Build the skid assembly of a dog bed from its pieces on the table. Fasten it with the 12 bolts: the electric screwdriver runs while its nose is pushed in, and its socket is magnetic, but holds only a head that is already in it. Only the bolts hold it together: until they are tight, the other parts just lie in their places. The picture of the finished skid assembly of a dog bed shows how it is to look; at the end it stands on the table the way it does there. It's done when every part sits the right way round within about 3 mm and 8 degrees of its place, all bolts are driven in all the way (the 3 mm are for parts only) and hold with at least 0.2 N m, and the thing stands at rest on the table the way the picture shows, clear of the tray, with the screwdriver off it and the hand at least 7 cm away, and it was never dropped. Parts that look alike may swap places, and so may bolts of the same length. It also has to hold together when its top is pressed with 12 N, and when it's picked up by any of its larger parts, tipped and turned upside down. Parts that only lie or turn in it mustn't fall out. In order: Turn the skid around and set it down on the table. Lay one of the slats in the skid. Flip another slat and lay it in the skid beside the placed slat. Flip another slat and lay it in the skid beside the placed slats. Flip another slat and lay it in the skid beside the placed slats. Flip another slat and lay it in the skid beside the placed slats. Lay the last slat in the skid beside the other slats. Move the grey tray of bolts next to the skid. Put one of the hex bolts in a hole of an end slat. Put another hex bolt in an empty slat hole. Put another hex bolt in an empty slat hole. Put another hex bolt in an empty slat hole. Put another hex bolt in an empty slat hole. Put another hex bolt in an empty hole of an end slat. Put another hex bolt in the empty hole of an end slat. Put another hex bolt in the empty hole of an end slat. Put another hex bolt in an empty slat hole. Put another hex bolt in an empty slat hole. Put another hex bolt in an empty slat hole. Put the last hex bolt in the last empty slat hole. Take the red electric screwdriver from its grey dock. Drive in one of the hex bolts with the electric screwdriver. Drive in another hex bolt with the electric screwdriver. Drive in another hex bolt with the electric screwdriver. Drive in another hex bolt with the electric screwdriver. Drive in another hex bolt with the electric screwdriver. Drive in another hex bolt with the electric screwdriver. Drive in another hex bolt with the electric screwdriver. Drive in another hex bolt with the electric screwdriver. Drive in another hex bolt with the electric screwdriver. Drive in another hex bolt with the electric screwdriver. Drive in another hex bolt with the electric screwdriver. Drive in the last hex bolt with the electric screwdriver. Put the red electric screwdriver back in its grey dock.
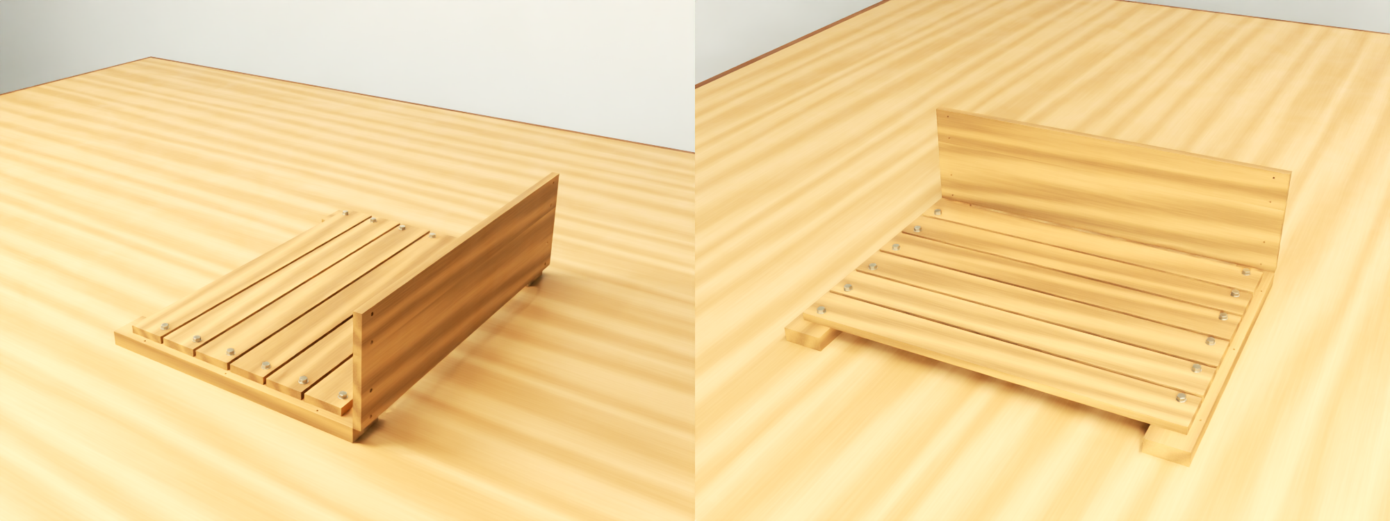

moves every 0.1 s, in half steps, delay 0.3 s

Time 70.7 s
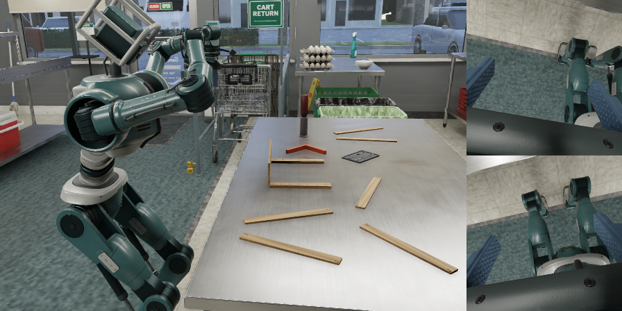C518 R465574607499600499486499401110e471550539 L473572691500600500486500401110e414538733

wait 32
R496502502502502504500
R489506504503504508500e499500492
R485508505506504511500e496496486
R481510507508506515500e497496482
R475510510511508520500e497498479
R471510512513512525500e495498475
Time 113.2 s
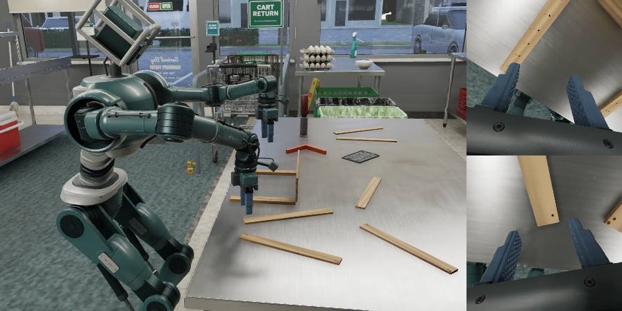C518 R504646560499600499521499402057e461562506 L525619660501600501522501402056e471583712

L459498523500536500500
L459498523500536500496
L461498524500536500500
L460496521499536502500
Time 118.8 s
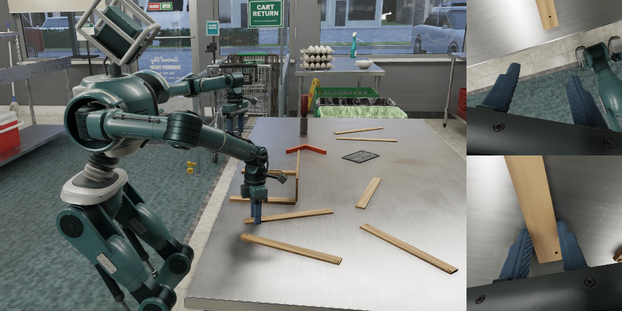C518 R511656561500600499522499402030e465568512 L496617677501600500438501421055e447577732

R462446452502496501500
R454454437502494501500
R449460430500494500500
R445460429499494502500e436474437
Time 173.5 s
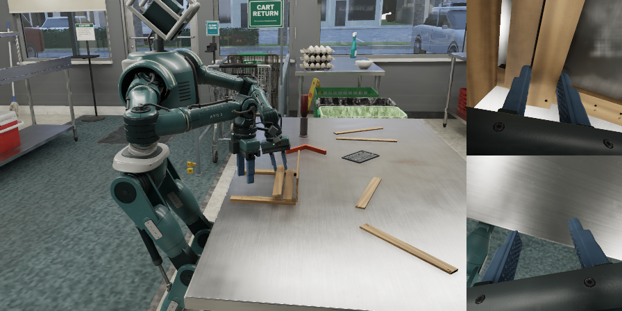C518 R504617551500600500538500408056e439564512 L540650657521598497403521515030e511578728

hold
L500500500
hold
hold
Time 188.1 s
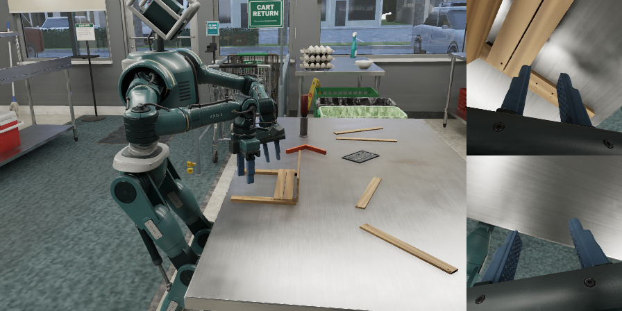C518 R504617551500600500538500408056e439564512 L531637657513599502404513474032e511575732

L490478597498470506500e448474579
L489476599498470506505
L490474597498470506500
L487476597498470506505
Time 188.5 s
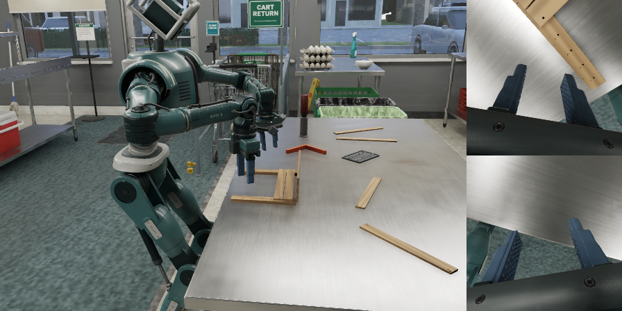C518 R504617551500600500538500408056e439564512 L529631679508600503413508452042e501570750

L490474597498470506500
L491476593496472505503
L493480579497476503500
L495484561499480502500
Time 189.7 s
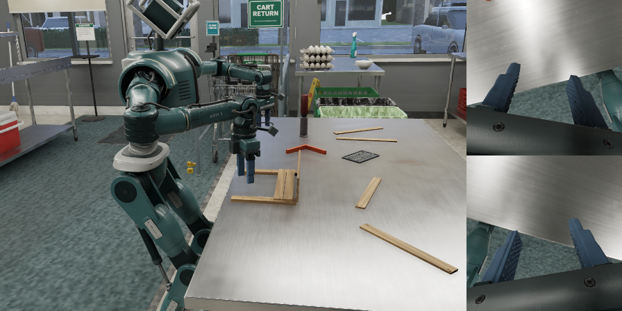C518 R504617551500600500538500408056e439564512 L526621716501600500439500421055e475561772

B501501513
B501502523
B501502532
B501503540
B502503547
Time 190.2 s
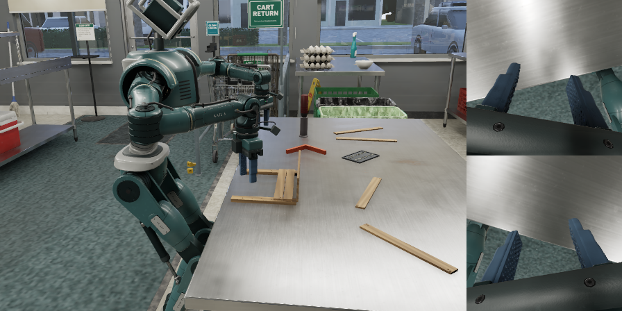C518 R508617555500600500542500409056e445564513 L523621720501600500442500418055e471561774

B502504555
B502504562
B503505567
B503505571
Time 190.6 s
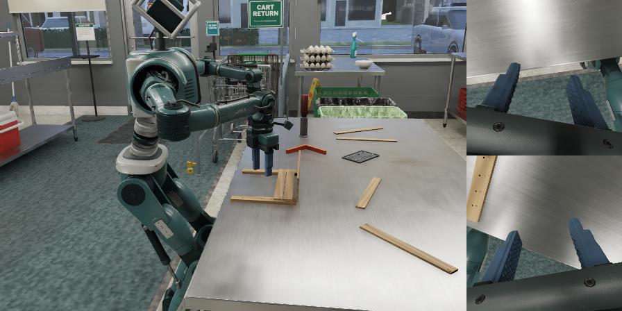C518 R521617569500600500554500416056e464564519 L512621736501600500454500411055e453561781

B503505575
R499500502498500499500 B503505578
B503506579
R500500500 B502506579
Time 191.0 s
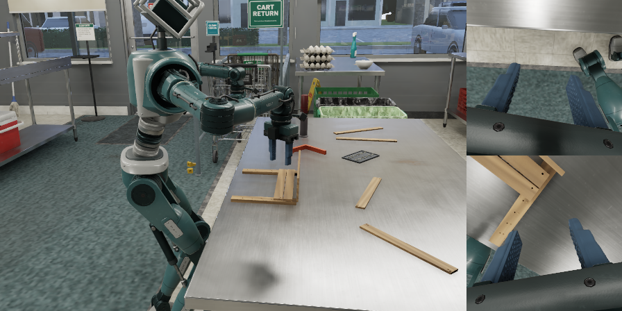C518 R537617595500600500571500430056e493564533 L492621755501600500475500403055e424561786

B502505578
B503505576
L500500500 B503505573
B503505570
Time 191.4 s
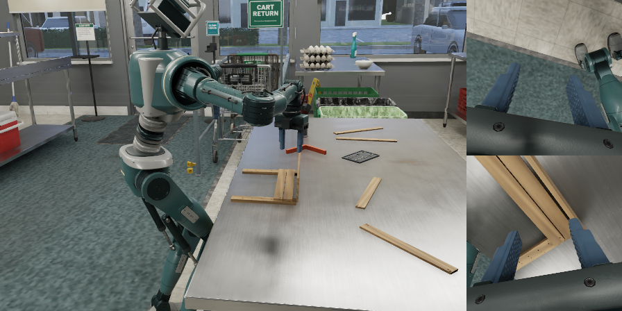C518 R547617627501600499586499449056e519564556 L465621771501600500499500400055e391561785

B502505565
B502504559
B502503551
B502503544
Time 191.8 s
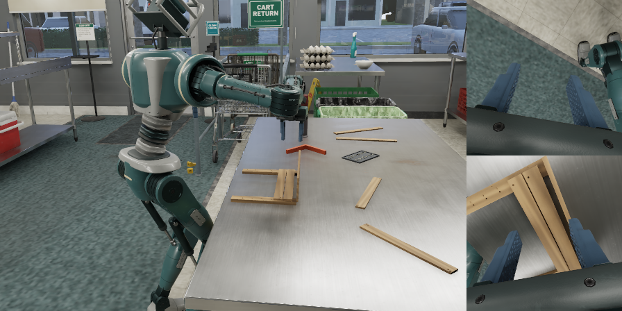C518 R550617656501600500595499469056e538564582 L438621780501600500521500402055e363561777

B501503536
B501502528
B501501518
B501500509
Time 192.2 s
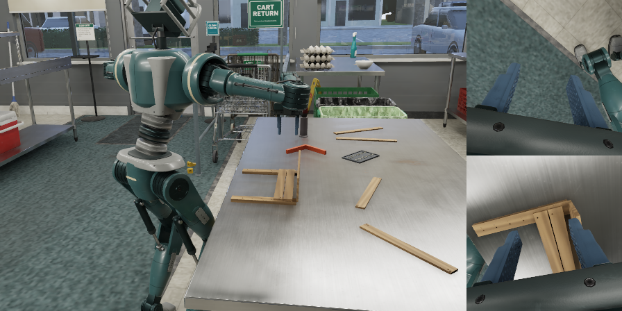C518 R548617676501600500599499483056e547564600 L420621782501600500534500406055e346561769

hold
hold
hold
hold
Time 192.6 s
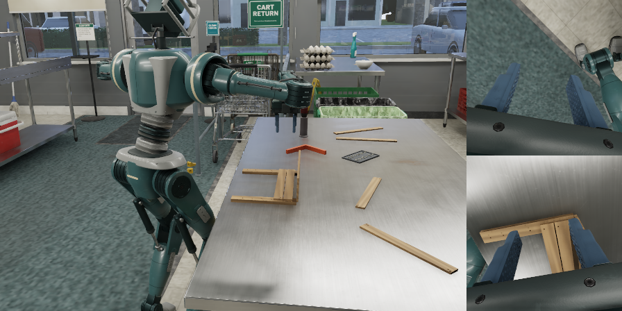C518 R548617680501600500599499487056e549564605 L416621782501600500538500407055e342561766

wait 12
R509502487500502500500
R523508464500504500500
R535514441500506500500
R544520422500506500500
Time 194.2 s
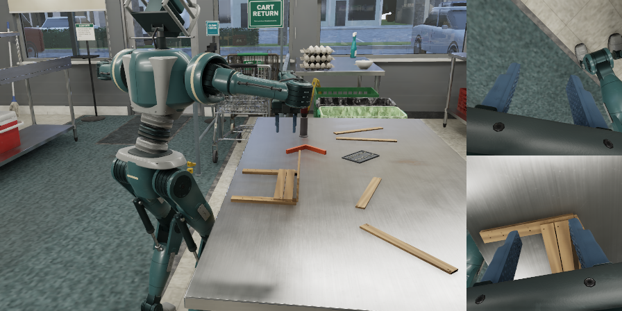C518 R548617679501600500599499486056e548563604 L416621782500600500538500407055e343561766

R549522413500508500500
R552518412500508500500
R553518414500508500500
R552520412500508500500
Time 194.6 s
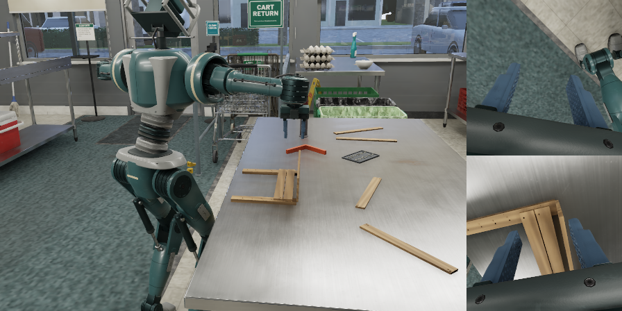C518 R557621663501600500598499481056e542556590 L416621782501600500538500407055e343561766

R552522412500508500500
R553520411500508500500
R553518411498508499500
R550518414498508499500e480488483
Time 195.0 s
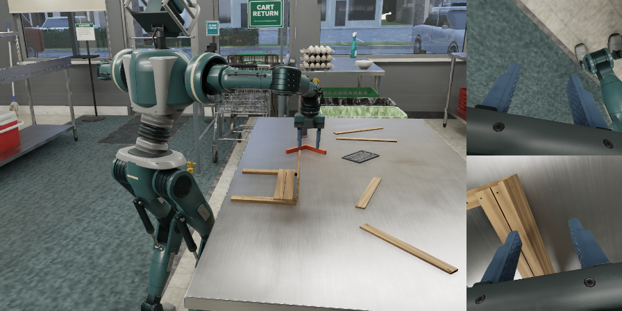C518 R569625644500600500597500475056e534548581 L416621782501600500538500407055e343561766

R549520416500508500500
R553522414500510500500
R553522414498510499500
R550522414498508499500
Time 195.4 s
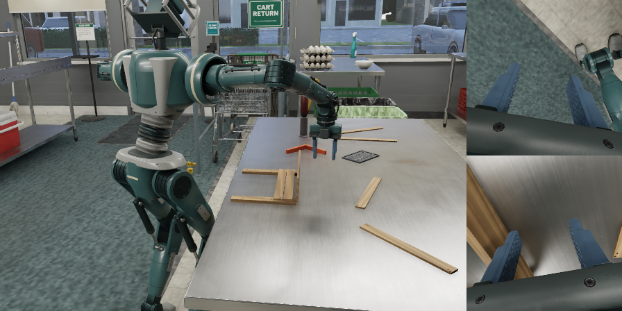C518 R580630624500600500595500469056e530544577 L416621782500600500538500407055e343562766

R549522416500508500500
R551522417500508500500
R549524421498508499500
R544530427498508499500
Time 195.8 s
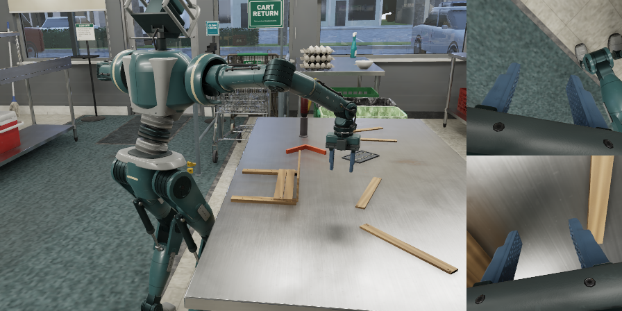C518 R592635605500600500593500462056e531545577 L416621782501600500538500407055e343561766

R533538446501508498500
R516544472500506497500
R506534490498504499500
R501516498
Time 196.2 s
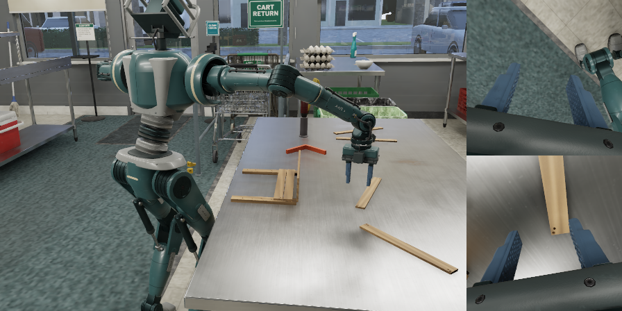C518 R601642590501600500590500457056e535551581 L416621782501600500538500407055e343561766

hold
hold
hold
hold
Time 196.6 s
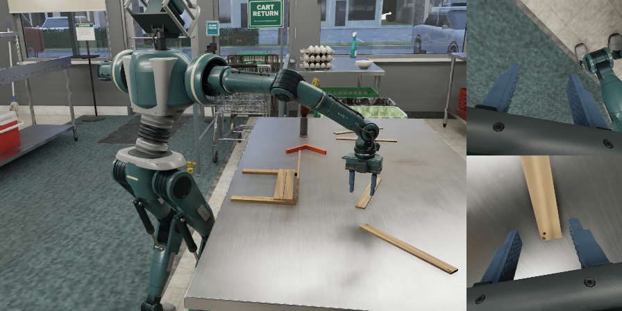C518 R602646588501600500589499455056e537553583 L416621782500600500538500407055e343561766

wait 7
R500500500500500500495
R508506512
R519516530500502500490
R530526545500504500500
R534530550
R524532539500502500500e526532543
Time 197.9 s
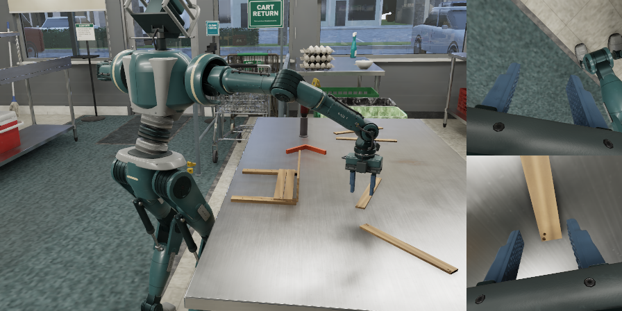C518 R603647590501600500589499455047e539556585 L416621782501600500538500407055e343561766

R513532519
R505526504
R500520500
R500508500
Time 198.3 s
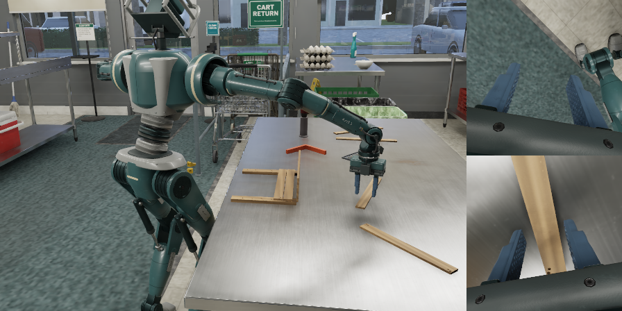C518 R609654599501600500588499453046e544563594 L416621782501600500538500407055e343560766

hold
R500504500500500500460
R500504500500500500460
R500504500500500500460
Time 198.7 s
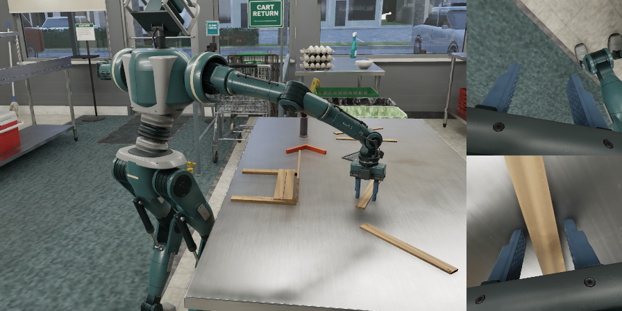C518 R609657599501600500588499453046e544564595 L416621782501600500538500407055e343560766

R501504498500500500463
hold
hold
hold
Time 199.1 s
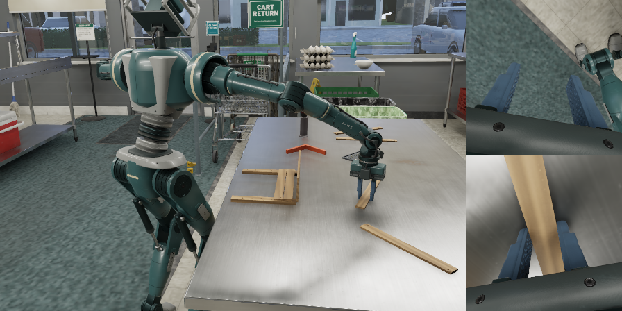C518 R609657599501600500588499453030e544564595 L416621782501600500538500407055e343560766

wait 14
R500498500
R501476498500498500500
R499450502500496500500
R489432509500494500500
R475430526500492500500
R457446553500490500500
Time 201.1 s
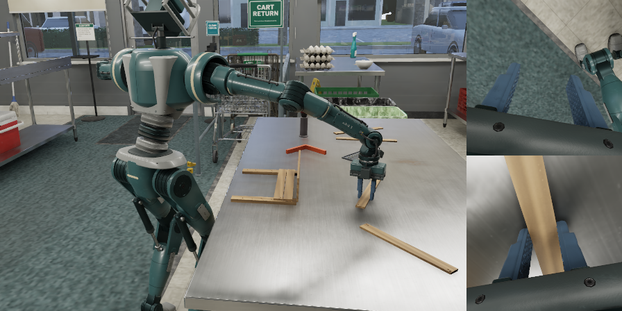C518 R610653599501600500589499454030e543561592 L416621782500600500538500407055e343560766

R446466575502490501500
R441476584502492501500
R440480583500492503500
R438480581500490500500e491498489
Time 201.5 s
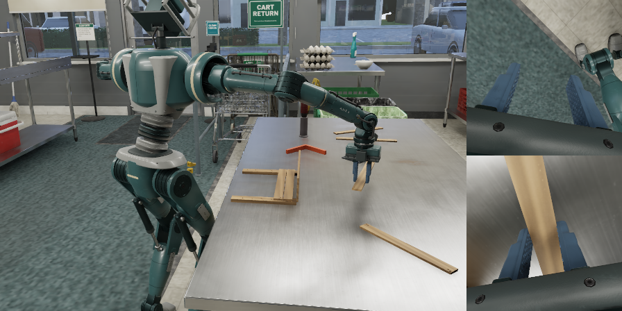C518 R602640608502600499592498460030e538552584 L416621782500600500538500407055e343560766

R438478581500490500500
R438478581502492501500
R438480581502492501500
R435482581500490503500
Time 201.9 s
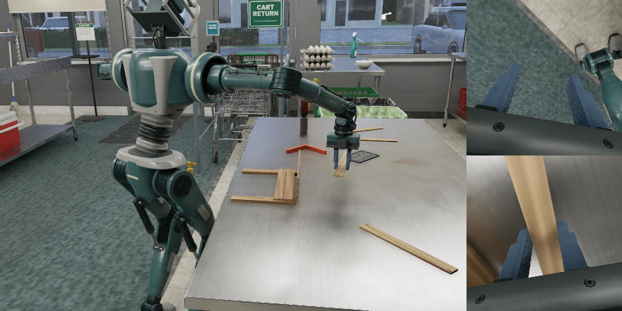C518 R589635626502600499594498466030e535551581 L416622782500600500538500407055e343561766

R435482581502490501500
R435480579500492500500
R435480579500492500500
R438480576502490501500
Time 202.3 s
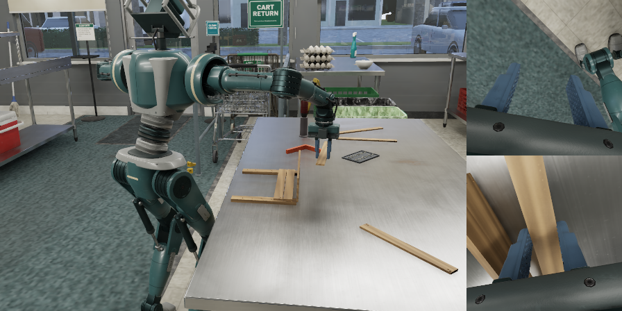C518 R575631644501600500596499473030e537552584 L416621782500600500538500407055e343561766

R438480576502490501500e527520542
R439480580500492500500
R441480581500492500500
R449482572502492501500e527522560
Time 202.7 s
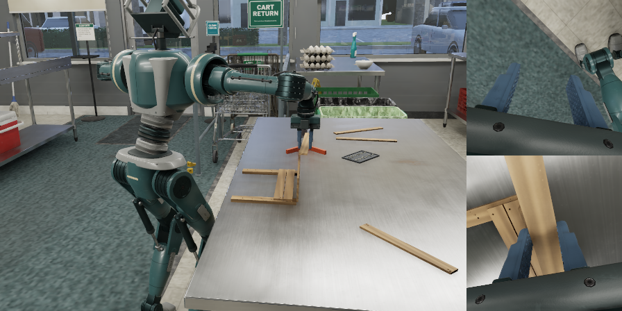C518 R561626661501600500598499479030e543557591 L416621782500600500538500407055e343561766

R461486554502494501500
R479492527
R493500508
hold
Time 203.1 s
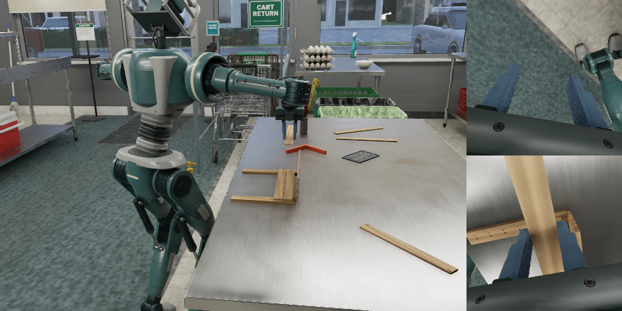C518 R549622678501600500599499485030e549562604 L416622782500600500538500407055e343561766

hold
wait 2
B500500499
B497497491
B491493475
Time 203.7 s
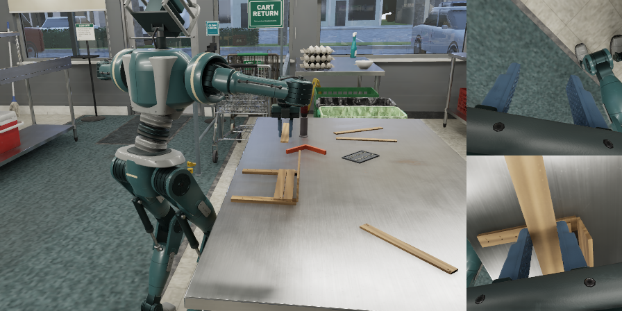C518 R547622680501600500599499486030e549562604 L416621782501600500538500407055e343561766

R501500498500500500500 B485488459
B480485446
B477483438
B476483436
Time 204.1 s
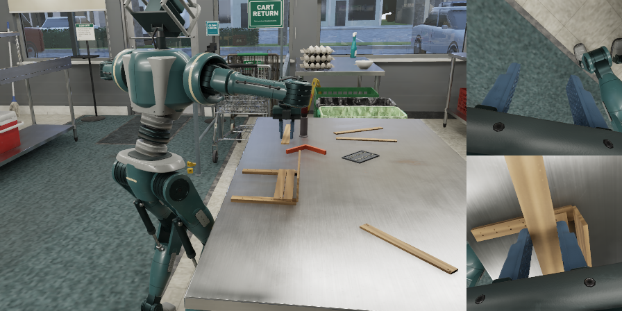C518 R548622667501600500598499479030e545563591 L425622778501600500531500405055e351561767

R498498499 B477483439
B480485447
B485489459
B492494475
